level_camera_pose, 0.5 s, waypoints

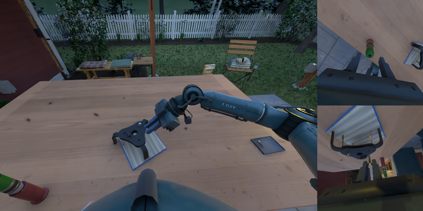R -39 356 271, -72 68 -15, 25 5 -97, 13. L -422 263 94, 0 100 0, 83 0 55, 52. Base. Head -5 41. Camera 502, 0 66 75, 100 0 0
R490589318428568485525505403013 L394566274500600500583500555052 B500500500 E500500

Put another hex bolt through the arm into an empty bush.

R488593318427567485526507404000 L395566273
